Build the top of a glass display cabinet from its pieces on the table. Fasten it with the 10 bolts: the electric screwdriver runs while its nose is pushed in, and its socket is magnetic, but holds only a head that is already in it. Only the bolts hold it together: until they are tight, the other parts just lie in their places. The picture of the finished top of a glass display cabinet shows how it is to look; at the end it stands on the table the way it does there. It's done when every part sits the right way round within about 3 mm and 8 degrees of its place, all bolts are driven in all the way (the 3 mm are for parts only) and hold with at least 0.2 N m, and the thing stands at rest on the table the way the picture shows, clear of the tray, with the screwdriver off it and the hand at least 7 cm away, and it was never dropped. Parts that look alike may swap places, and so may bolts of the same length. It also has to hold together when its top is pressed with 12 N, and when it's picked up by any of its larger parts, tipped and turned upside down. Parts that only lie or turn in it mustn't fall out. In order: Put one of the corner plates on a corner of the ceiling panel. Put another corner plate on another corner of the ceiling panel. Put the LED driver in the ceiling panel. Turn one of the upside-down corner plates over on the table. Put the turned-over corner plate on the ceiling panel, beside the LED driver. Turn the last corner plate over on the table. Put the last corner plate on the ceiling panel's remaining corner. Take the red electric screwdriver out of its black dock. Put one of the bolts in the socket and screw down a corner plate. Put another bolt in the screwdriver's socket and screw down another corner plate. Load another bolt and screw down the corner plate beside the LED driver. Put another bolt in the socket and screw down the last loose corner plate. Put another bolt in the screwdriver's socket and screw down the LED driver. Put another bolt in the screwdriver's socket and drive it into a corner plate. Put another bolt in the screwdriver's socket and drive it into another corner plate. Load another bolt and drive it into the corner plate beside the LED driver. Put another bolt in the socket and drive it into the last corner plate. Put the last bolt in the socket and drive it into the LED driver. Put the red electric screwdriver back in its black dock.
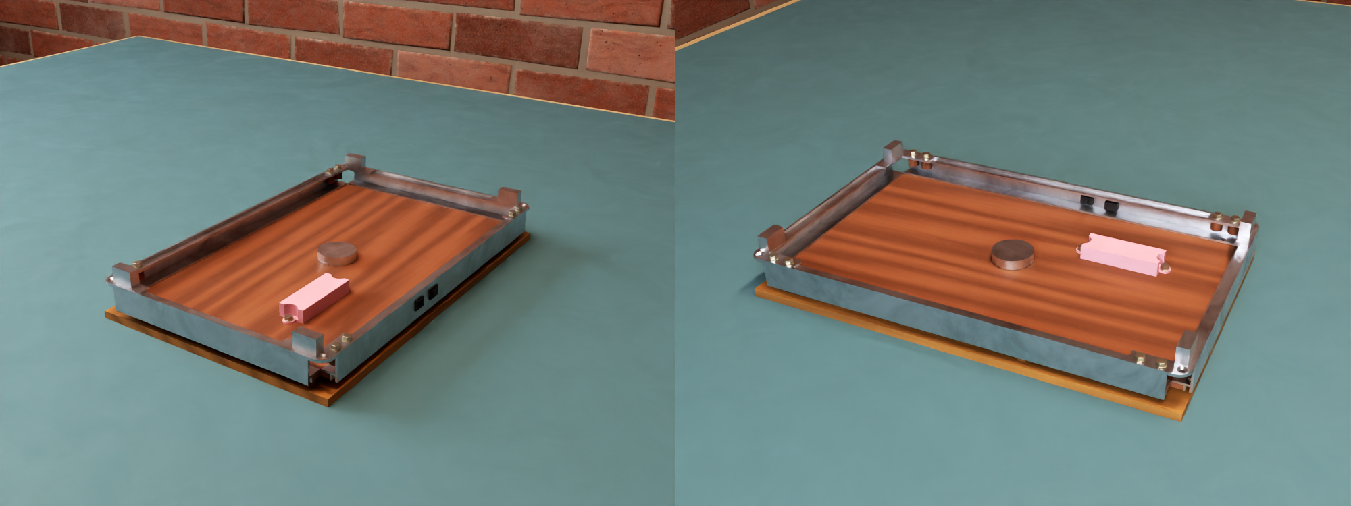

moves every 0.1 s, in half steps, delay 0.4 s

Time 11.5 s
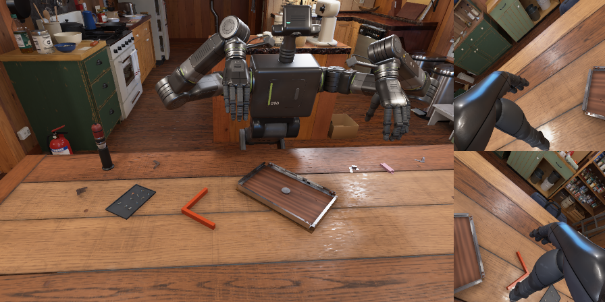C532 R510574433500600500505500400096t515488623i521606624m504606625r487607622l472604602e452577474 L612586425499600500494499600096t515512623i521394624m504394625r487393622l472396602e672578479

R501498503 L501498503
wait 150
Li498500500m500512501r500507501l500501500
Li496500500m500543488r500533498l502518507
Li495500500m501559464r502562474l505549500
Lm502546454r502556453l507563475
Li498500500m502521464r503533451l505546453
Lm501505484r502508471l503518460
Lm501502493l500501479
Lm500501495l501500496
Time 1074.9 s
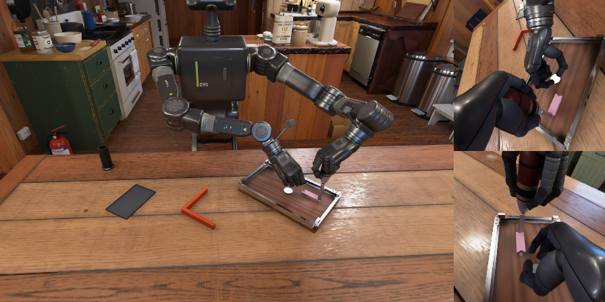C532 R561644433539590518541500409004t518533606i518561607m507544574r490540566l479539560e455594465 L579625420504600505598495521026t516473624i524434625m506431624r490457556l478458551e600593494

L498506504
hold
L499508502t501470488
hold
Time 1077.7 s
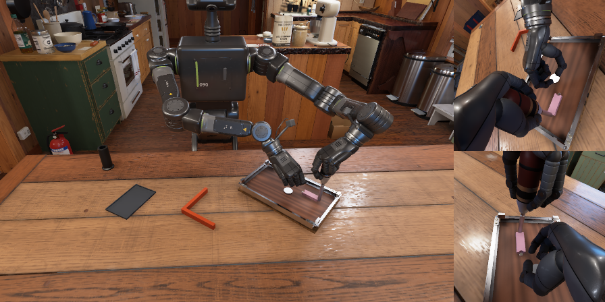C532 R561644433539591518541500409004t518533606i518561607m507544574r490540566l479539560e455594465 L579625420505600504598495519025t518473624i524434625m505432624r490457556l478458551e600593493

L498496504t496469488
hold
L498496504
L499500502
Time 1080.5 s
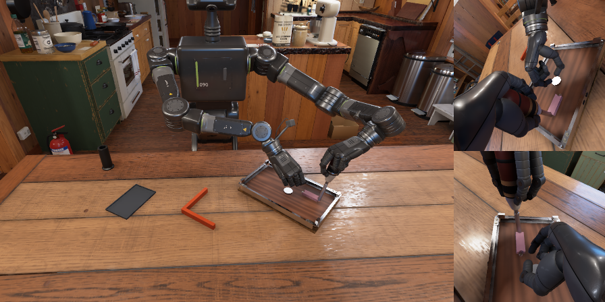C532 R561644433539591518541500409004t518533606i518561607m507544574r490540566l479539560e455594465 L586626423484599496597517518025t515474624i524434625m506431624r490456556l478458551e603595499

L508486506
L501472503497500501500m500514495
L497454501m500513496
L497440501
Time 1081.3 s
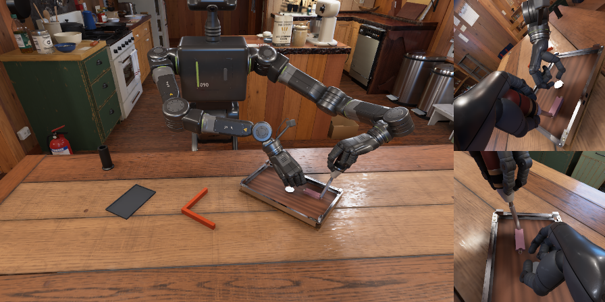C532 R562644433539591518541500409004t518533606i518561607m507544574r490540566l479539560e455594465 L590621424472595491594530517026t514474624i524435625m506431625r490456556l478458551e604596501

hold
Lt500469488
hold
hold
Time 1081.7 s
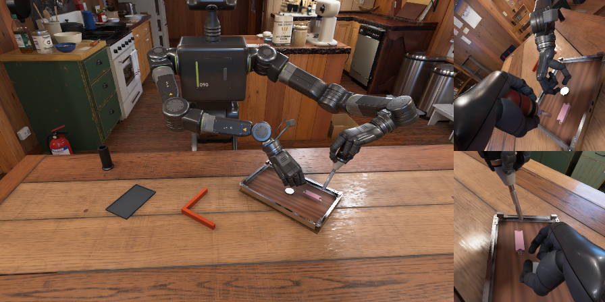C532 R561644433539591518541500409004t518533606i518561607m507544574r490540566l479539560e455594465 L590614425471595490594530517026t514474624i524435625m506431625r490456556l478458551e605593501

hold
hold
Lt501469488
hold
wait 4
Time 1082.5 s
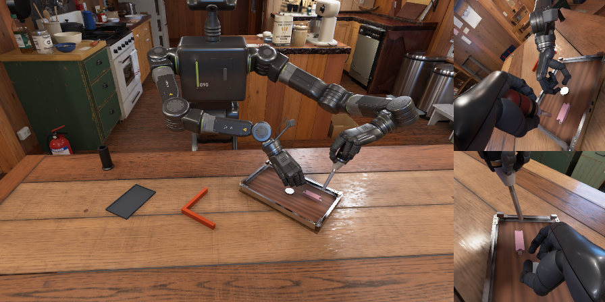C532 R561644433539591518541500409004t518533606i518561607m507544574r490540566l479539560e455594465 L590614425471595490594530517026t514474624i524435625m506431625r490456556l478458551e605593501

hold
Lt501469488
hold
hold
hold
Lt502469488
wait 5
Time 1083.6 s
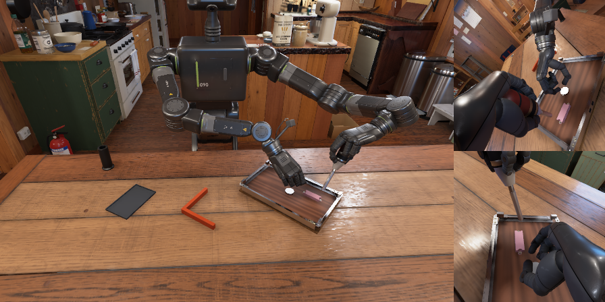C532 R561644433539591518541500409004t518533606i518561607m507544574r490540566l479539560e455594465 L590614425471595490594530517026t515474624i524435625m506431625r490457556l478458551e605593501

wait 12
Lt502469487
hold
hold
Lt502469488
hold
hold
hold
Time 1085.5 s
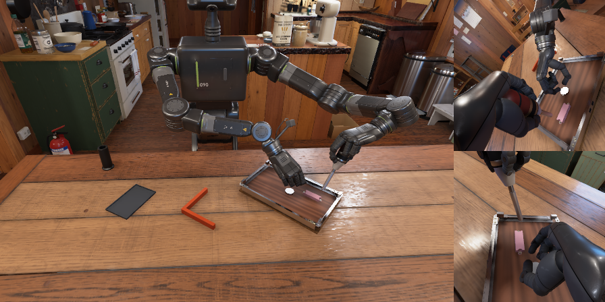C532 R561644433539591518541500409004t518533606i518561607m507544574r490540566l479539560e455594465 L590614425471595490594530517026t515474624i524435625m506431625r490457556l478458551e605593501

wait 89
R496496503
R485486499501502498500
R468472493503502499500
R439466484508506497500
R416470477511508496500
R396472472512510494500e405494481
R392472475513510495500
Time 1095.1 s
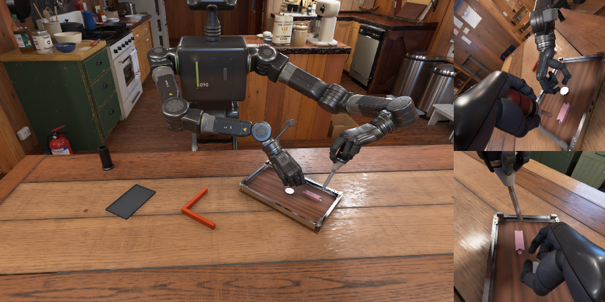C532 R561644433539590518541500409004t518533606i518561607m507544574r490540566l479539560e454594464 L590614425471595490594530517026t516474624i524435625m506431625r490457556l478458551e605593501

R390470474513510495500
R392472475513508495500e406490497
R395474474511508496500
R397474475511508496500
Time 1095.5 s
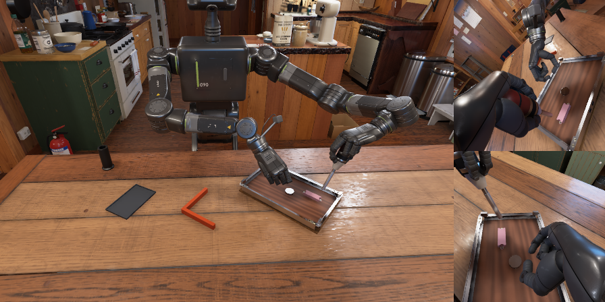C532 R546638429542588521536505407004t518533606i518561607m507544574r490540566l479539560e439593460 L590614424471595490594530517026t516474624i524435625m506431625r490457556l478458551e605593501

R398476482507508499500
R398478491504508502500e420482515
R397478497500508504500
R393478497497508505500
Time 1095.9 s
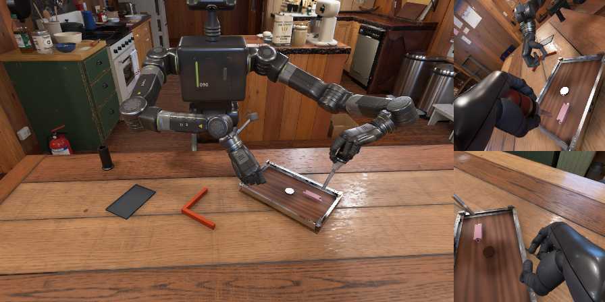C532 R525633423546585525530511405004t518533606i518561607m507544574r490540566l479539560e419591460 L590614425471595490594530517026t516474624i524435625m506431625r490457556l478458551e605593501

R393476497497506505500
R394476498497506505500
R397478497497506507500e428474534
R396482499497506507500
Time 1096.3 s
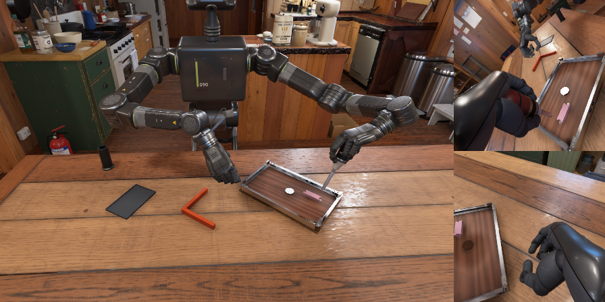C532 R505628420547585525524514404004t518533606i518561607m507544574r490540566l479539560e403588463 L590614425471595490594530517026t516474624i524435625m506431625r490457556l478458551e605593501

R394480498497506505500
R392476499497508505500
R394476504496506509500
R397474511496506513500
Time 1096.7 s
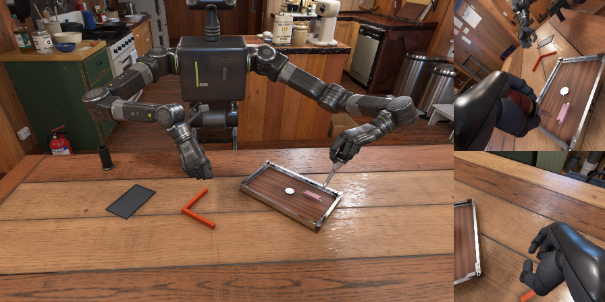C532 R484624419545587520519513403004t518533606i518561607m507544574r490540566l479539560e387585469 L590614425471595490594530517026t516474624i524435625m506431625r490457556l478458551e605593501

R401476521495504515500e444468551
R403476531493504519500
R402476537493502523500
R403474540493502523500
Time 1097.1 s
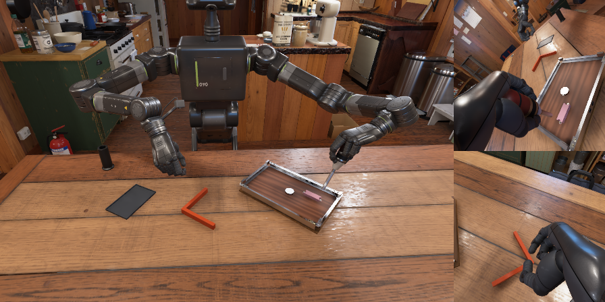C532 R464620419542589516514511402004t518533606i518561607m507544574r490540566l479539560e373581479 L590614425471595490594530517026t516474624i524435625m506431625r490457556l478458551e605593501

R405474541493502523500
R405476541493504523500
R408478540493502523500 Li497511497
R411480537493502523500
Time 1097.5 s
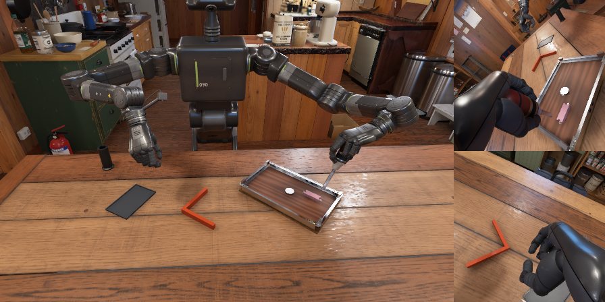C532 R441615424529595510509507401004t518533606i518561607m507544574r490540566l479539560e360574493 L590614425471595490594530517026t516474624i524435625m506431625r490457556l478458551e605593500

R419480534492502521500
R428480530494502517500
R441484525496502513500
R453488520497502510500
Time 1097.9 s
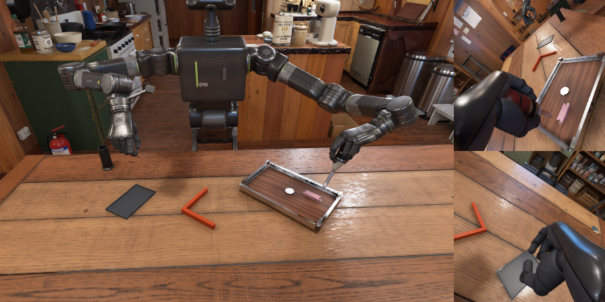C532 R425612431516599505507504400004t518533606i518561607m507544574r490540566l479539560e354571503 L590614425471595490594530517026t516474624i524435625m506431625r490457556l478458551e605593500

R472494513499500506500
hold
R499498502
hold
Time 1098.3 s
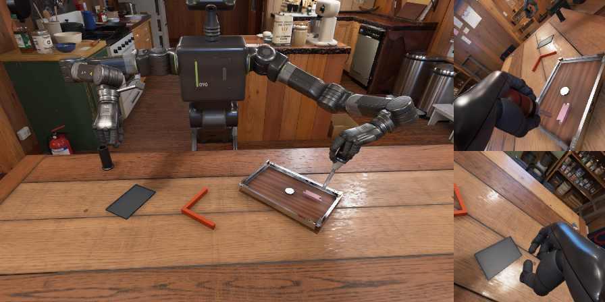C532 R408608437502600500505500400004t518533606i518561607m507544574r490540566l479539560e349568517 L590614425471595490594530517026t516474624i523434626m506431625r490457556l478458551e605593500

hold
hold
hold
hold
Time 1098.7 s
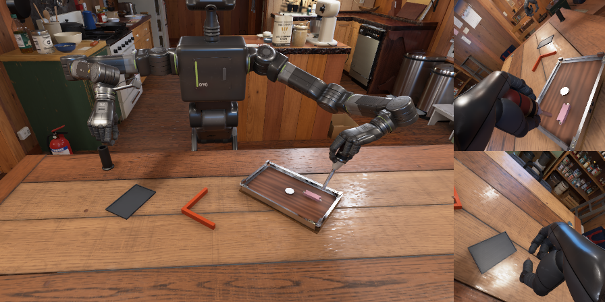C532 R406608438500600500505500400004t518533606i518561607m507544574r490540566l479539560e349568518 L590614425471595490594530517026t516474624i523434626m506431625r490457556l478458551e605593500

hold
hold
Lt501469488
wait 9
Li499511496
hold
hold
Li498511497
hold
hold
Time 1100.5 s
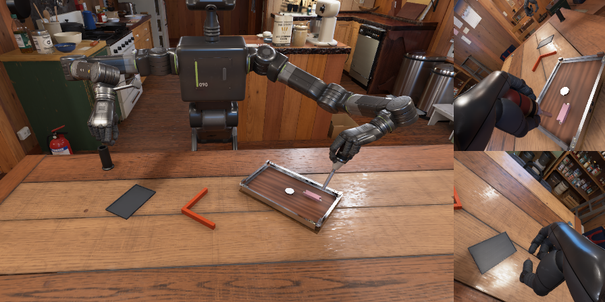C532 R406608438501600500505500400004t518533606i518561607m507544574r490540566l479539560e349568518 L590614425471595490594530517026t516474624i524434625m506431625r490457556l478458551e605593500

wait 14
B499498500
B495492500
B489482500
B483472500
B478463500
B473456499
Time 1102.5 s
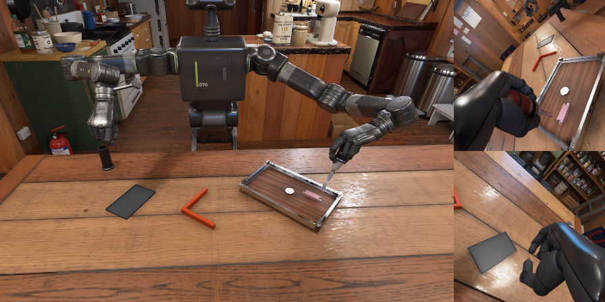C532 R406608438500600500505500400004t518533606i518561607m507544574r490540566l479539560e348568518 L590615425471595490594530517026t516474624i524435625m506431625r490457556l478458551e605593500

B470450499
B467445500
B465442500
B464440500
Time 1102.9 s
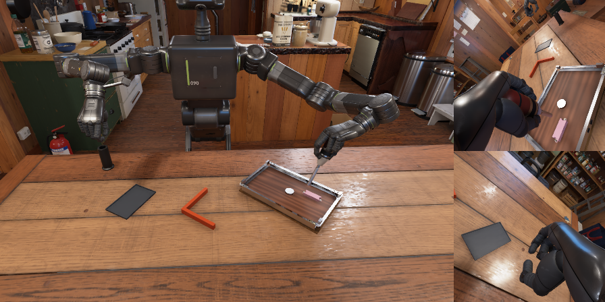C532 R393608445500600500505500400004t518533606i518561607m507544574r490540566l479539560e338568525 L577614432471595490594530517026t516474624i524435625m506431625r490457556l478458551e594593507

B464440499
B465442500
B467445500
L502496501 B470450500
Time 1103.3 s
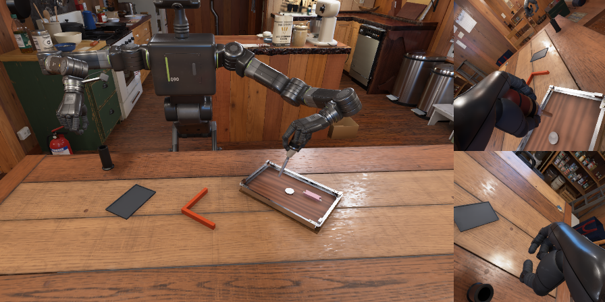C532 R366608460500600500505500400004t518533606i518561607m507544574r490540566l479539560e308568540 L549614446471595490594530517026t516474624i524435625m506431625r490457556l478458551e565593522

B473456499
B477463499
B482471500
B488480500
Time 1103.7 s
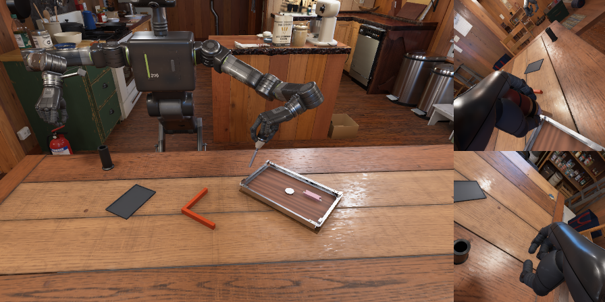C532 R341608473501600500505500400004t518533606i518561607m507544574r490540566l479539560e285568553 L525614459472595490594530516026t516474624i524435625m506431625r490457556l478458551e541593534

B494490500
hold
hold
hold
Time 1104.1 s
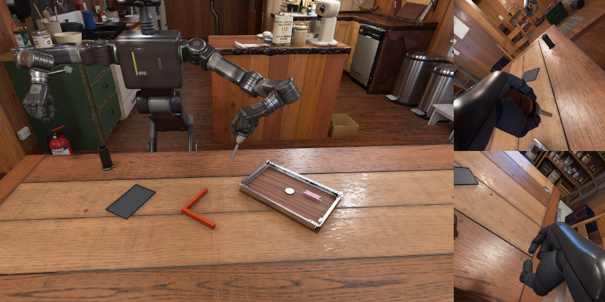C532 R328608480501600500505500400004t518533606i518561607m507544574r490540566l479539560e272568560 L512614466472595490594530516026t516474624i524435625m506431625r490457556l478458551e528593541

hold
hold
hold
hold
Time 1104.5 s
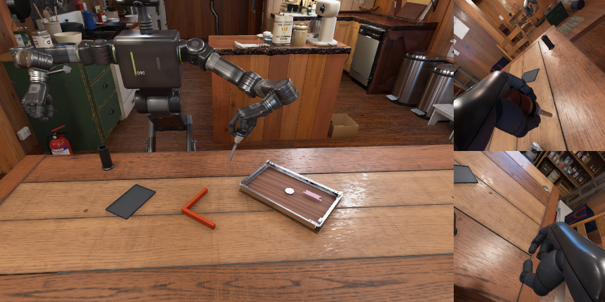C532 R328608480500600500505500400004t518533606i518561607m507544574r490540566l479539560e271568560 L512614466471595490594530516026t516474624i524435625m506431625r490457556l478458551e527593542

hold
hold
hold
hold
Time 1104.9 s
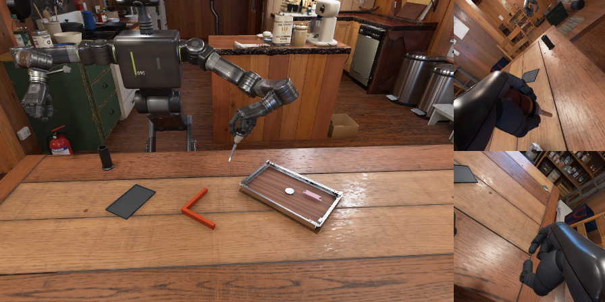C532 R328608480501600500505500400004t518533606i518561607m507544574r490540566l479539560e271568560 L512614466471595490594530516026t516474624i524435625m506431625r490457556l478458551e527593542

hold
L499486502
L499464502501496498500
L496438503502492496500
L490418506502488496500
L474418508503486495500
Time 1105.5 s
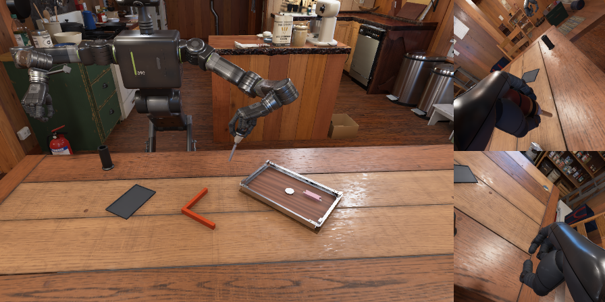C532 R328608480501600500505500400004t518533606i518561607m507544574r490540566l479539560e271568560 L512614466471595490594530516026t516474624i524435625m506431625r490457556l478458551e527593542

L447436508503484495500
L421462507504482495500
L402484506504482495500
L391494505505480494500
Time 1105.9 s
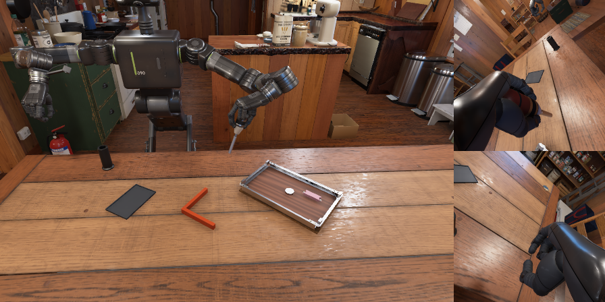C532 R328608480500600500505500400004t518533606i518561607m507544574r490540566l479539560e271568560 L510601467475596490593527524026t516474624i524435625m506431625r490457556l478458551e529589542

L386496507505480494500e497510501
L387494508504480495500
L392492508504482495500
L394494509504482495500t500469488
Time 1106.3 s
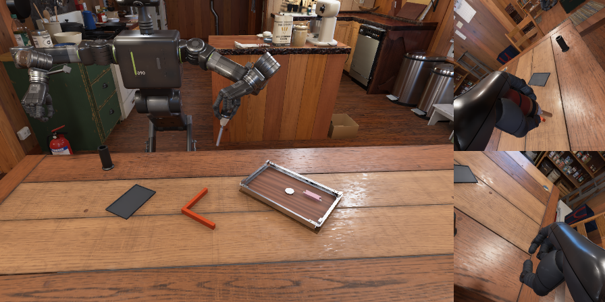C532 R328608480501600500505500400004t518533606i518561607m507544574r490540566l479539560e271568560 L495596467480597490591523534026t516474624i524435625m506431625r490457556l478458551e530591544

L394494509504480495500
L392494508504480495500
L392490508504482495500t501469488
L392492508504482495500
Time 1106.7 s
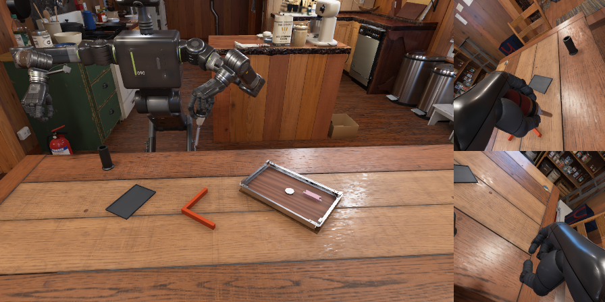C532 R328608480501600500505500400004t518533606i518561607m507544574r490540566l479539560e271568560 L473596468485599492587517547026t516474624i524435625m506431625r490457556l478458551e528593543

L393492511504480495500
L395494512506480496500
L395494512506480496500
L394494509508482497500
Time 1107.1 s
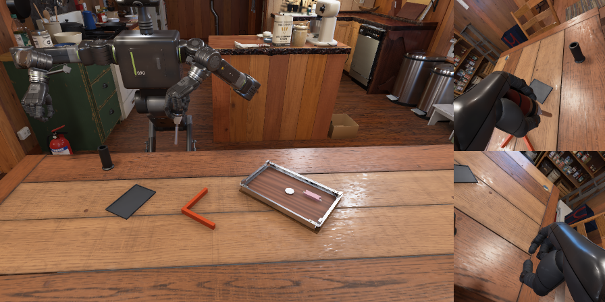C532 R328608480501600500505500400004t518533606i518561607m507544574r490540566l479539560e271568560 L452596470490599493580512558026t515474624i524435625m506431625r490457556l478458551e522593535

L390494507508482497500
L393492506506482496500
L395492507505480498500
L396492508505480498500
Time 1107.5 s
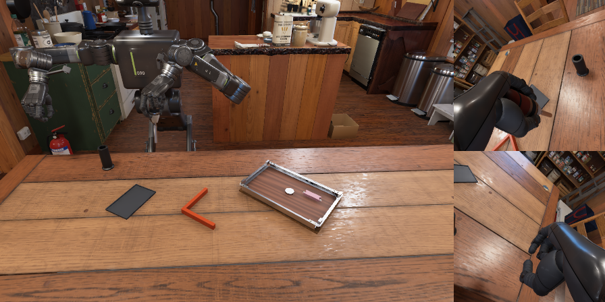C532 R328608480501600500505500400004t518533606i518561607m507544574r490540566l479539560e271568560 L428595471494600498571506570026t515474624i524435625m506431625r490457556l478458551e506592520

L396496508505480498500
L398496509506482496500e414456467
L400496510506482496500m500514495
L404492510505484498500e412456480
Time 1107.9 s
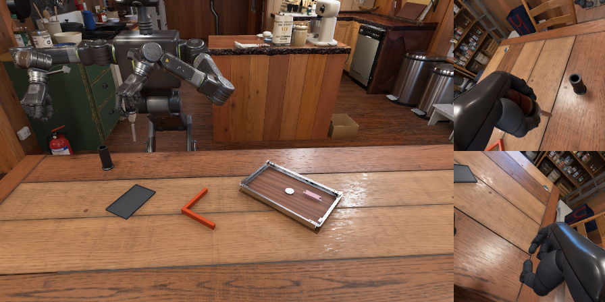C532 R327608480501600500505500400004t518533606i518561607m507544574r490540566l479539560e271568560 L409595472496600501562501578026t515474624i524435625m506431625r490457556l478458551e493589512

L415496510505486498500
L437498507503488499500
L463514507
L485520504
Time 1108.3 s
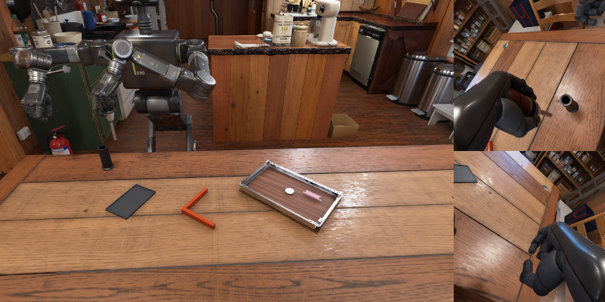C532 R328608480501600500505500400004t518533606i518561607m507544574r490540566l479539560e271568560 L389595473498600506552496585026t515474624i524435625m506431625r490457556l478458551e474582505

L497516501
hold
L501496503500500500500
hold
